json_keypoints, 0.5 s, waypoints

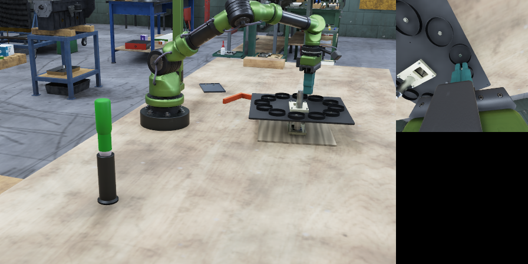R 459 181 115, 0 0 -100, 19 98 0, 5. Camera 563 -1418 504, -28 90 -33, 95 30 1
{"arm": {"points": [459.2, 181.9, 234.9, 456.9, 169.2, 114.9, 461.5, 193.4, 114.8]}}

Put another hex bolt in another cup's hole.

{"arm": {"points": [449.5, 139.3, 290.7, 446.6, 129.3, 170.8, 452.8, 148.4, 170.7]}}
